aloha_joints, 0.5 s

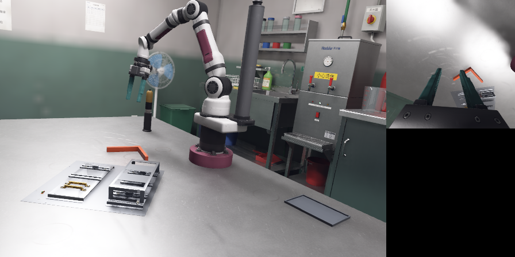R joints 69 20 103 -3 66 -126, 189 -340 194, 20 7 -98, -51 86 -5, 46. Camera 711 862 376, -57 -79 -22, -82 56 10
[1.202, 0.353, 1.804, -0.056, 1.152, -2.205, 0.57]

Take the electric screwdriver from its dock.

[1.418, 0.416, 1.551, -0.149, 1.333, -2.317, 0.70]
